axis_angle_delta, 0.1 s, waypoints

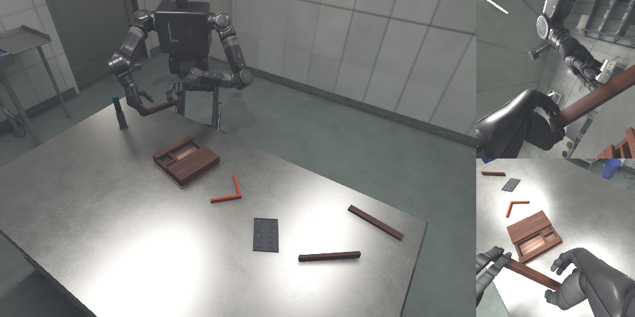R 600 -63 218, -43 49 -76, 87 -1 -50, 36, tips 15 21 125, 24 72 125, 6 73 126, -10 41 65, -21 39 59. L 605 55 245, 88 1 -47, -42 49 -77, 22, tips 15 -27 124, 23 -64 125, 5 -64 125, -10 -43 56, -22 -42 51. Base. Camera 1838 429 1059, -73 -5 -68, -7 100 1

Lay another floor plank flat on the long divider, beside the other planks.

right position: -0.7 -5.1 2.0; rotation: -0.42 -0.87 0.26 10.1; gripper: 3.6; thumb: 0.1 0.0 0.0; index: 0.0 0.0 0.0; middle: 0.0 0.0 0.0; ring: 0.0 -0.1 0.0; little: 0.0 0.0 0.0
left position: -0.5 0.8 -0.4; rotation: -0.49 0.54 0.68 5.4; gripper: 0.8; thumb: 0.3 -3.0 -1.2; index: -0.2 1.3 -0.5; middle: 0.0 1.6 -0.8; ring: 0.0 0.0 0.0; little: 0.1 0.1 0.1
base: 0.0 0.0 0.0
